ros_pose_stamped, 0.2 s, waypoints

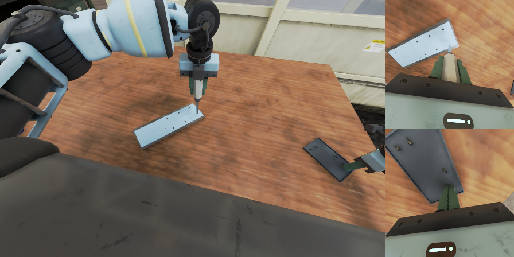R 446 -506 775, 0 0 -100, 52 -85 0, 2. L 552 77 922, 0 0 -100, 16 -99 0, 30. Base. Camera 198 15 1243, 51 12 -85, 22 -97 0
right_pose: {position: {x: 0.4464, y: -0.5061, z: 0.7752}, orientation: {x: 0.963, y: 0.271, z: -0.003, w: 0.001}}
right_gripper: {position: 0.0016}
left_pose: {position: {x: 0.5521, y: 0.0775, z: 0.9218}, orientation: {x: 0.997, y: 0.082, z: 0.000, w: 0.001}}
left_gripper: {position: 0.0296}
base: {forward: 0.0000, left: 0.0000, turn_left: 0.000}

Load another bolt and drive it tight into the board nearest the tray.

right_pose: {position: {x: 0.4464, y: -0.5061, z: 0.7772}, orientation: {x: 0.963, y: 0.271, z: -0.002, w: 0.001}}
right_gripper: {position: 0.0000}
left_pose: {position: {x: 0.5520, y: 0.0775, z: 0.9228}, orientation: {x: 0.997, y: 0.082, z: 0.000, w: 0.001}}
left_gripper: {position: 0.0145}
base: {forward: 0.0001, left: 0.0001, turn_left: 0.000}
